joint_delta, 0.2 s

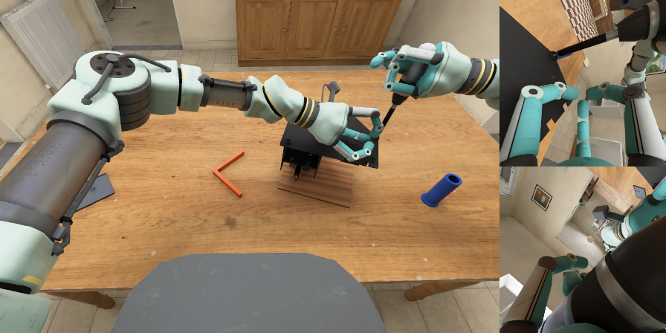R joints 59 66 -48 95 -39 57 -3, 540 -245 386, 34 94 -1, -94 34 -9, 2, tips 0 0 136, -7 -2 83, 12 -15 82. L joints 93 1 -109 77 -8 27 -89, 470 -277 247, -16 -93 -34, 9 -35 93, 13, tips 0 14 132, 13 -7 132, -13 -7 133. Torso joints 340. Base. Camera 103 -4 609, 63 -1 -77, -1 -100 0

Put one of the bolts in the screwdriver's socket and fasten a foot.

R501500498498496502500498t500500500i507502439m466518440 L500500500501500499500501t500500500i500500500m500500500 B500500500
